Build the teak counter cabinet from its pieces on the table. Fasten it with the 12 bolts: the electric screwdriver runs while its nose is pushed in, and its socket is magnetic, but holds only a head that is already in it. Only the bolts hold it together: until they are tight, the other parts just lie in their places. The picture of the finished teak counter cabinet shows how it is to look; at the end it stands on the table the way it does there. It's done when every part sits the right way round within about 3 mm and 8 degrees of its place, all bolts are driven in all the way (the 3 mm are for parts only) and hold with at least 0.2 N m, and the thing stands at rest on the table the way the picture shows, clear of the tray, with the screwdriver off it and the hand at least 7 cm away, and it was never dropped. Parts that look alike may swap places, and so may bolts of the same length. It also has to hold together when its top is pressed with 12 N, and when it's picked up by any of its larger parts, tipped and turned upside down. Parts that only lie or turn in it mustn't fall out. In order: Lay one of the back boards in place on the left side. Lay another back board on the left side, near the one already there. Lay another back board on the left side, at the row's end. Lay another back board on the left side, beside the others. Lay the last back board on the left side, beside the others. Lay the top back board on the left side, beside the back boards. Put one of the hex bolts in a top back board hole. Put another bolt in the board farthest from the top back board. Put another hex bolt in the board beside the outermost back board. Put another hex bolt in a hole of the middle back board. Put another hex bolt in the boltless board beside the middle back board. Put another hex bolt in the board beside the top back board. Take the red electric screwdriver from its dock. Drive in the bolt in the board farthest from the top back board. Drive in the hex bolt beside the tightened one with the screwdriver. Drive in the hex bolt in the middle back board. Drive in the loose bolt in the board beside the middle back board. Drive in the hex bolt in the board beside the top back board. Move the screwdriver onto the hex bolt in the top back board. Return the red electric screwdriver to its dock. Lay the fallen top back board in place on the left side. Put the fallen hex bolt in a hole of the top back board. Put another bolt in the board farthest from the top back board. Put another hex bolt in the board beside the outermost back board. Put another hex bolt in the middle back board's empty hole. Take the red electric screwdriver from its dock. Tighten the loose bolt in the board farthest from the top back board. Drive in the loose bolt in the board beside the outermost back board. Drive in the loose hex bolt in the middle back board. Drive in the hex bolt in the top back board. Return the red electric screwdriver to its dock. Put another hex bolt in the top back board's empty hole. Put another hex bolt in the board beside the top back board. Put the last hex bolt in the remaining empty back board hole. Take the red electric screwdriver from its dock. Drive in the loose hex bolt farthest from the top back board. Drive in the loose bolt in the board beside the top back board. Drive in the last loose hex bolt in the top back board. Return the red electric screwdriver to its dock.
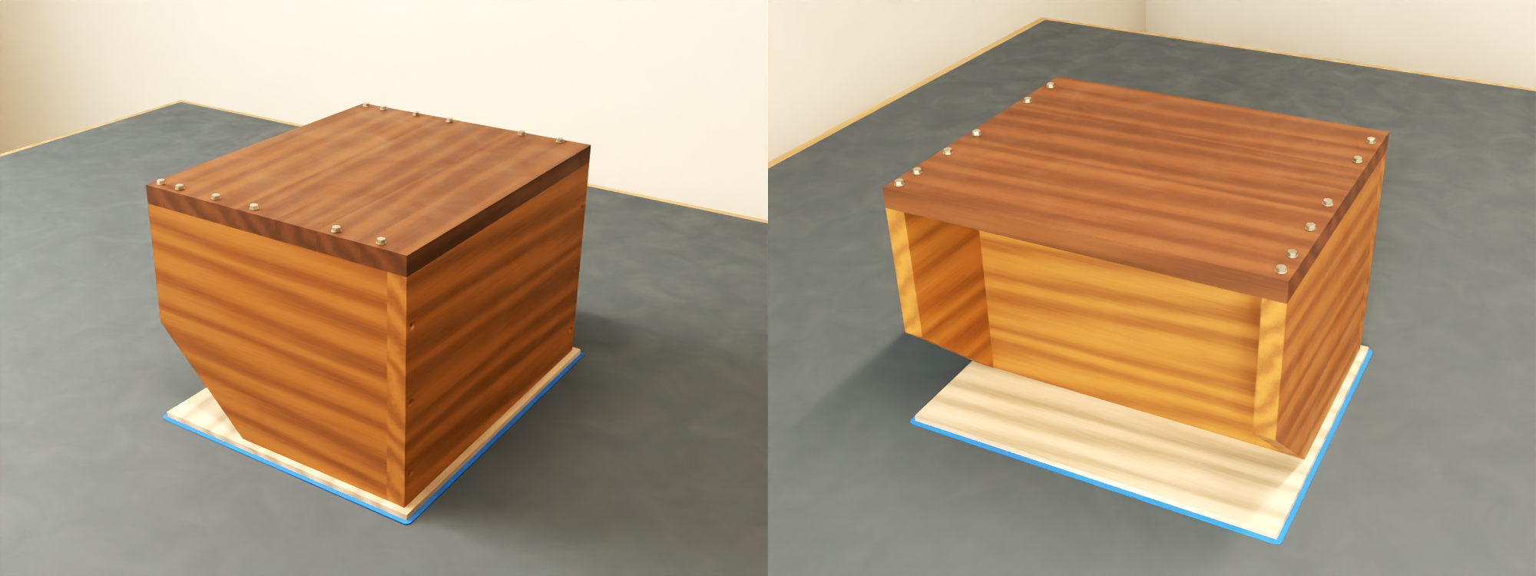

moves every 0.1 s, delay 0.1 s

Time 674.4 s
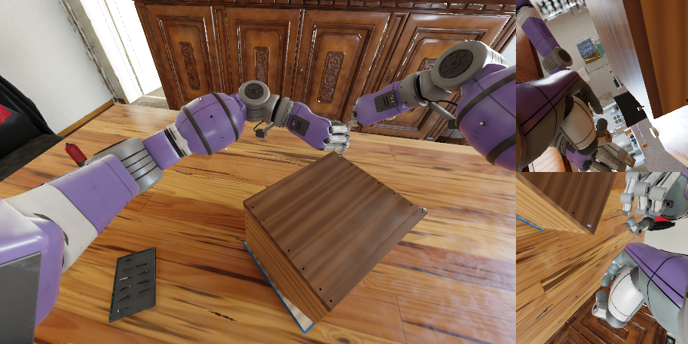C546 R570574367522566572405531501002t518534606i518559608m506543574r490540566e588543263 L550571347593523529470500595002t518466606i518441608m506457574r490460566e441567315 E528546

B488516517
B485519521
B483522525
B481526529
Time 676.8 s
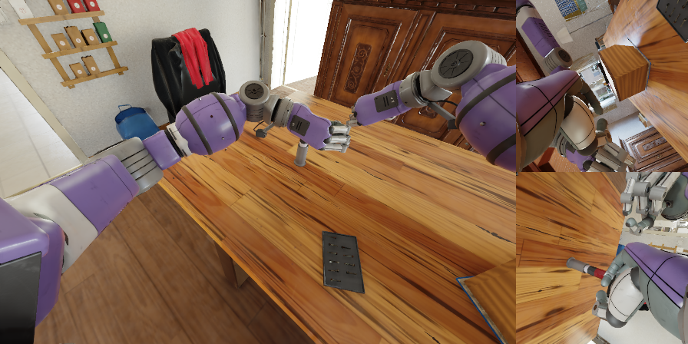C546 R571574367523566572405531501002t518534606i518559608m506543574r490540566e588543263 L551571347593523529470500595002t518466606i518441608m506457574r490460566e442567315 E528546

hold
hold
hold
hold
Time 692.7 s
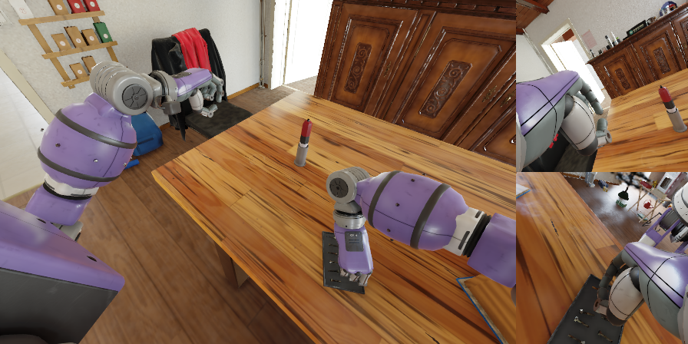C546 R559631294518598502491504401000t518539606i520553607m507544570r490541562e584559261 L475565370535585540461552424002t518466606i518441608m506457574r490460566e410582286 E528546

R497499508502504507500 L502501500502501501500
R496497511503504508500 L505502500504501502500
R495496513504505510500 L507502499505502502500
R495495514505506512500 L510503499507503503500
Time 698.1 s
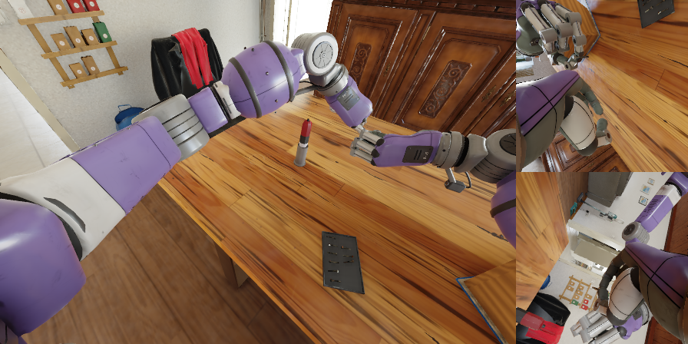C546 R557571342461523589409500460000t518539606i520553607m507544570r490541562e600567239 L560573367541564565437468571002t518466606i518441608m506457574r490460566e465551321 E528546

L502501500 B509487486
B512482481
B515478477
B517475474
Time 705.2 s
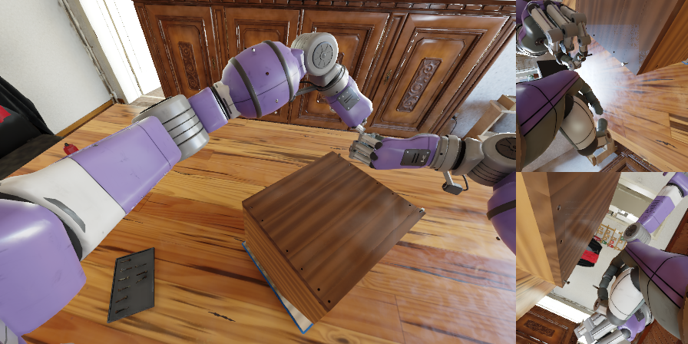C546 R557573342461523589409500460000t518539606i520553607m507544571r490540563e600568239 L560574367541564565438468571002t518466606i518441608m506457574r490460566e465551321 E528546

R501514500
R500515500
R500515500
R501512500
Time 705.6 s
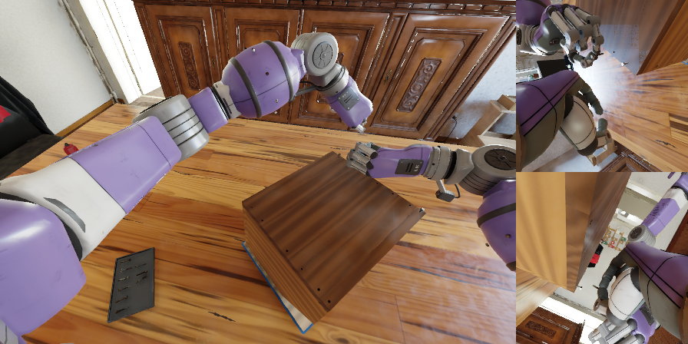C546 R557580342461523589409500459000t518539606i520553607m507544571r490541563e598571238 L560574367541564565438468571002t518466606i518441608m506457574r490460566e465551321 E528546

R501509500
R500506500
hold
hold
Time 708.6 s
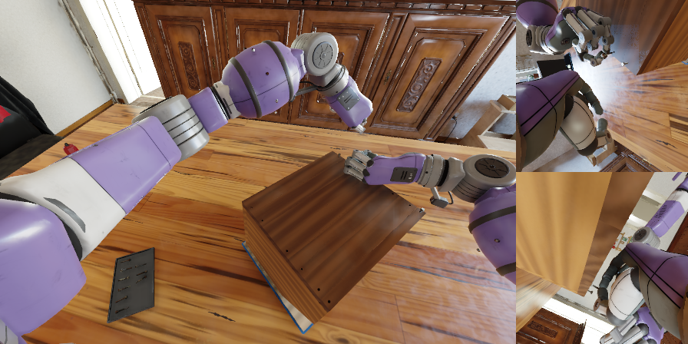C546 R557584342461523589409500460000t518539606i520553607m507544572r490541563e597573238 L560574367541564565438468571002t518466606i518441608m506457574r490460566e465551321 E528546

hold
R500501499
hold
R500500500
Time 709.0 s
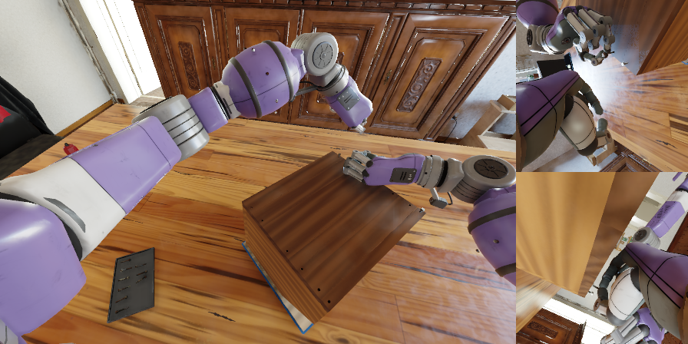C546 R557584342461523589409500460000t518539606i520553607m507544572r490541563e597573238 L560574367541564565438468571002t518466606i518441608m506457574r490460566e465551321 E528546

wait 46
R500501500
R501503499
R501504499
hold
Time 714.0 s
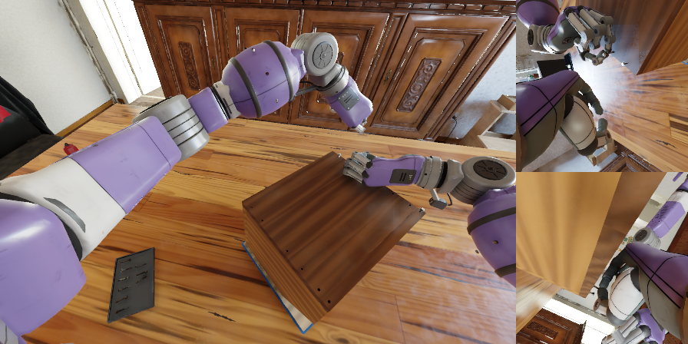C546 R557585342461523589409500460000t518539606i520553607m507544572r490541563e597573238 L560574367541564565438468571002t518466606i518441608m506457574r490460566e465551321 E528546

hold
hold
hold
hold
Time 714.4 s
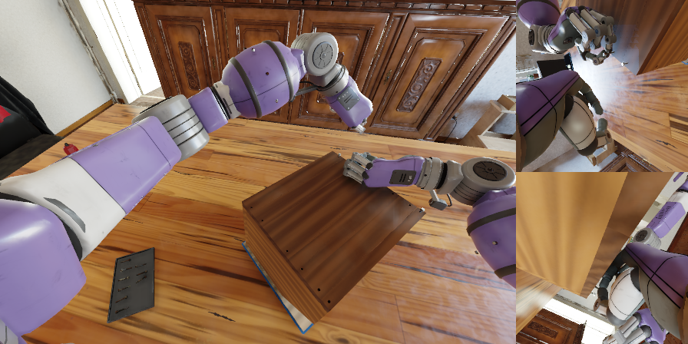C546 R557585342461523589409500460000t518539606i520553607m507544572r490541563e596574238 L560574367541564565438468571002t518466606i518441608m506457574r490460566e465551321 E528546

hold
hold
hold
hold
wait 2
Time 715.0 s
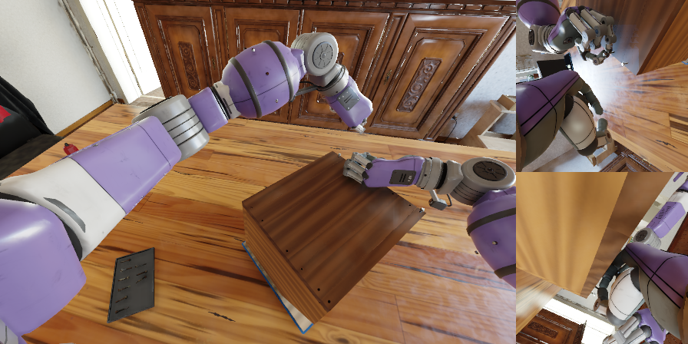C546 R557585342461523589409500460000t518539606i520553607m507544572r490541563e596574238 L560574367541564565438468571002t518466606i518441608m506457574r490460566e465551321 E528546

hold
hold
hold
hold
hold
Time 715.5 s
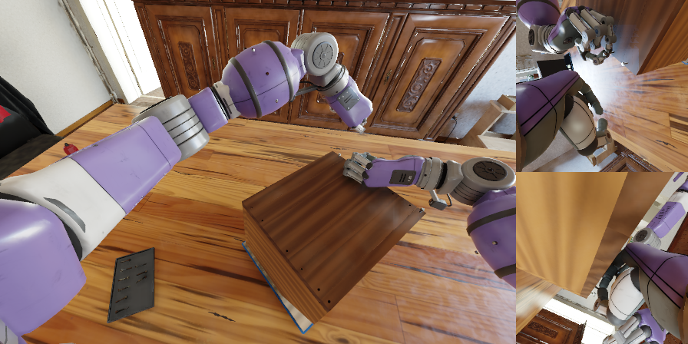C546 R557585342461523589409500460000t518539606i520553607m507544572r490541563e596574238 L560574367541564565438468571002t518466606i518441608m506457574r490460566e465551321 E528546

hold
Rr500500501
R499502500i499502500m500500501r500500502
Rt500496501i499506501m500500502r500500502
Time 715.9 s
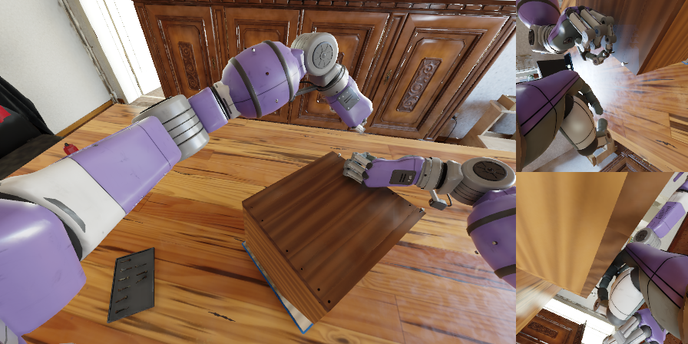C546 R557586342461523589409500460000t518539606i520553607m507544572r490540564e596574238 L560574367541564565438468571002t518466606i518441608m506457574r490460566e465551321 E528546

R500501500r500500502
hold
hold
hold
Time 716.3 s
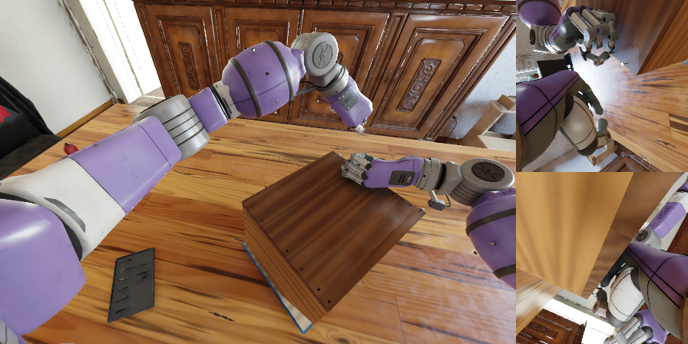C546 R557586342461523589409500460001t518535607i519559608m507544574r490540566e596574238 L560574367541564565438468571002t518466606i518441608m506457574r490460566e465551321 E528546

hold
hold
hold
R500500499
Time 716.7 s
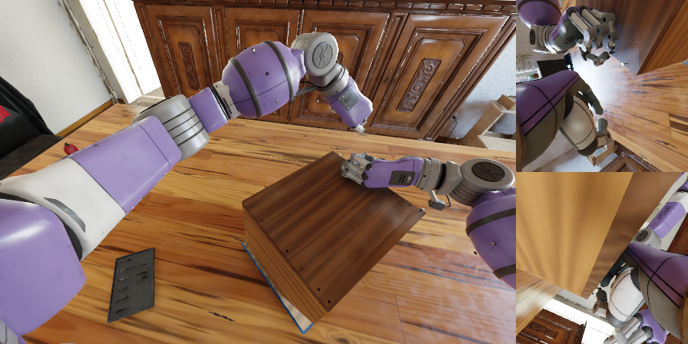C546 R557586342461523589409500460001t518535607i519559608m507544574r490540566e596574238 L560574367541564565438468571002t518466606i518441608m506457574r490460566e465551321 E528546

R501499497
R502499495e505497495
R503498494
R503496494
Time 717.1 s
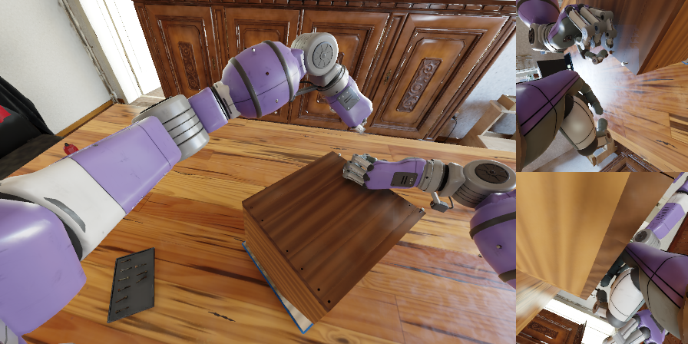C546 R558586340461523589409500460001t518535607i519559608m507544574r490540566e597574237 L560574367541564565437468571002t518466606i518441608m506457574r490460566e465551321 E528546

R502495495
R501490497
R501484498
R501479499
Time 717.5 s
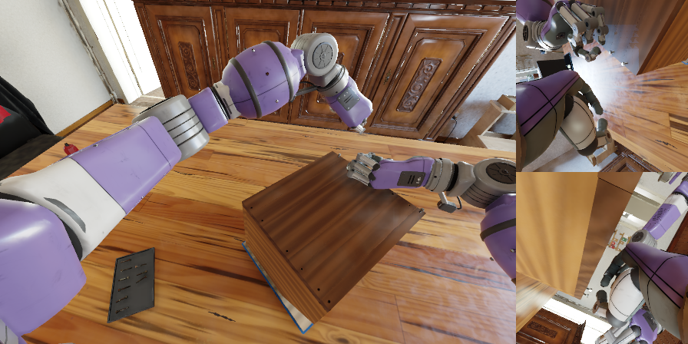C546 R558582339461523589408500460001t518535607i519559608m507544574r490540566e599573234 L560574367541564565438468571002t518466606i518441608m506457574r490460566e465551321 E528546

R500476499
R500478500
R500483500
R500490500
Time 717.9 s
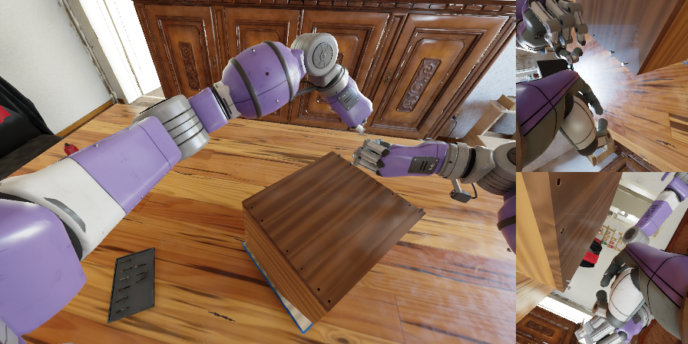C546 R558573338461523589409500460001t518535607i519559608m507544574r490540566e601569235 L560574367541564565438468571002t518466606i518441608m506457574r490460566e465551321 E528546

hold
hold
hold
hold
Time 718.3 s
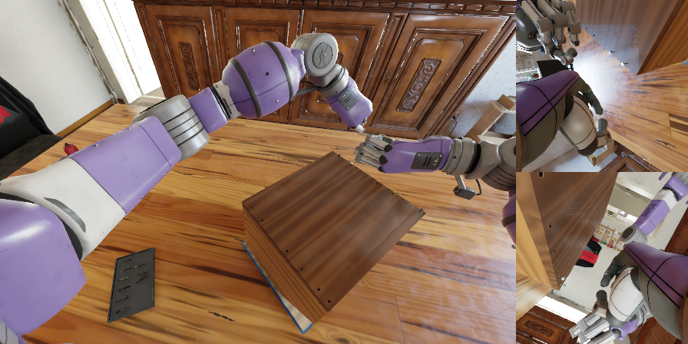C546 R558571338461523589409500460001t518535607i519559608m507544574r490540566e602568235 L560574367541564565438468571002t518466606i518441608m506457574r490460566e465551321 E528546

hold
hold
hold
hold
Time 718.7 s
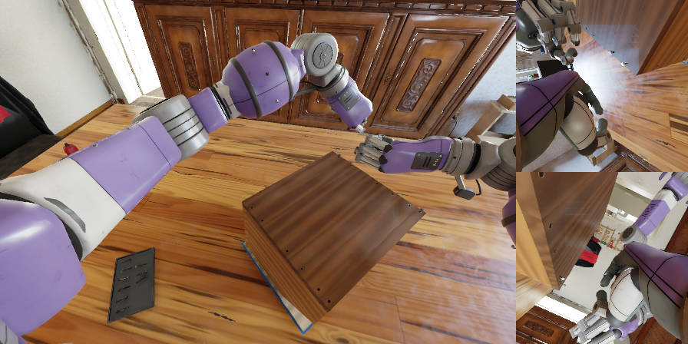C546 R558571338461523589409500460001t518535607i519559608m507544574r490540566e602568235 L560574367541564565438468571002t518466606i518441608m506457574r490460566e465551321 E528546

hold
hold
hold
hold
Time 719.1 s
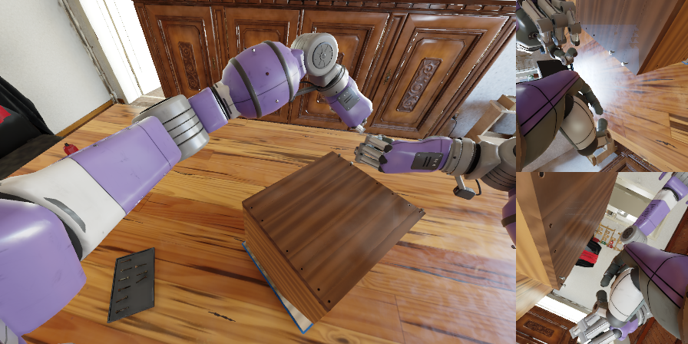C546 R558571338461523589409500460001t518535607i519559608m507544574r490540566e602568235 L560574367541564565438468571002t518466606i518441608m506457574r490460566e465551321 E528546

hold
hold
hold
hold
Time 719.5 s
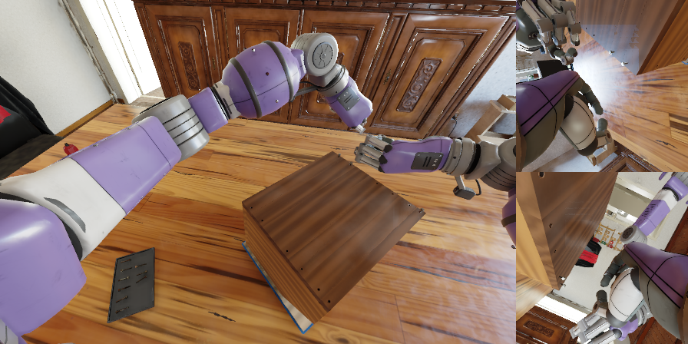C546 R558571338461523589409500460001t518535607i519559608m507544574r490540566e602568235 L560574367541564565438468571002t518466606i518441608m506457574r490460566e465551321 E528546

hold
hold
hold
hold
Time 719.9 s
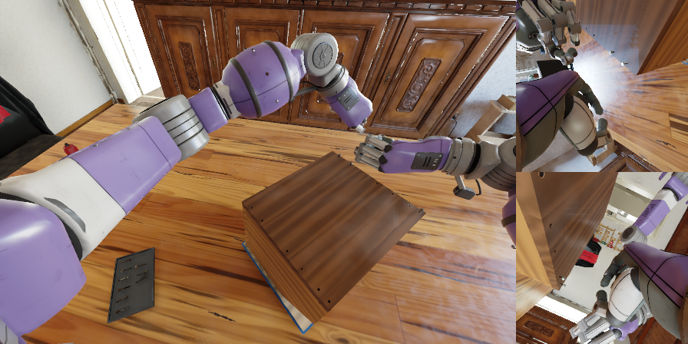C546 R558571338461523589409500460001t518535607i519559608m507544574r490540566e602568235 L560574367541564565438468571002t518466606i518441608m506457574r490460566e465551321 E528546

hold
hold
hold
hold
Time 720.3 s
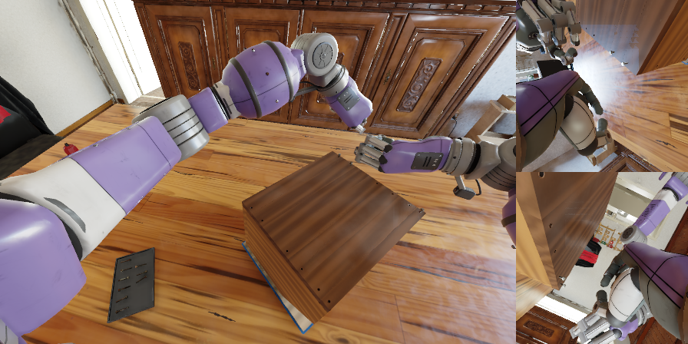C546 R558571338461523589409500460001t518535607i519559608m507544574r490540566e602568235 L560574367541564565438468571002t518466606i518441608m506457574r490460566e465551321 E528546

hold
hold
hold
hold
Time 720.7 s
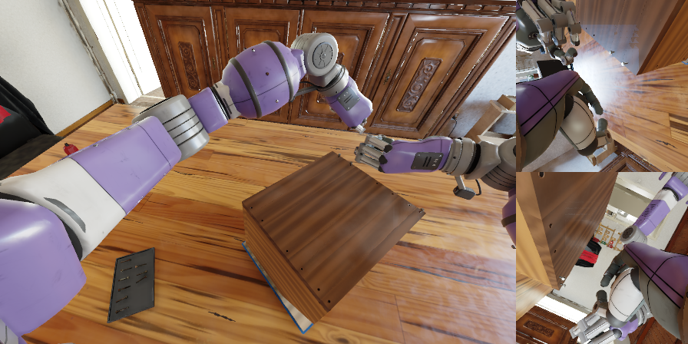C546 R558571338461523589409500460001t518535607i519559608m507544574r490540566e602568235 L560574367541564565438468571002t518466606i518441608m506457574r490460566e465551321 E528546

hold
hold
hold
hold
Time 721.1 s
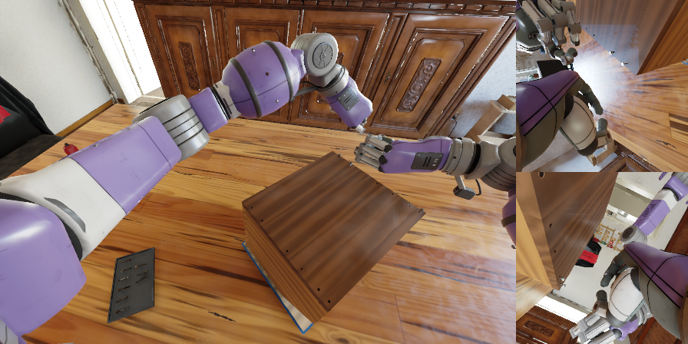C546 R558571338461523589409500460001t518535607i519559608m507544574r490540566e602568235 L560574367541564565438468571002t518466606i518441608m506457574r490460566e465551321 E528546

hold
hold
hold
hold
